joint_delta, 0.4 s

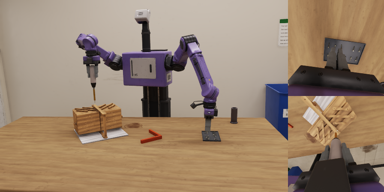R joints 141 41 55 101 -21 -105 65, 480 -189 1105, 0 0 -100, 26 -97 0, 36. L joints 128 24 -28 90 30 -43 63, 445 519 818, 1 -5 -100, -98 -21 0, 8. Torso joints 730. Base. Camera 1859 765 1324, -89 -39 -21, -40 92 -4

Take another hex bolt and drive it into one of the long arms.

R501500500500502499501466 L478488487487491520502501 B500500500
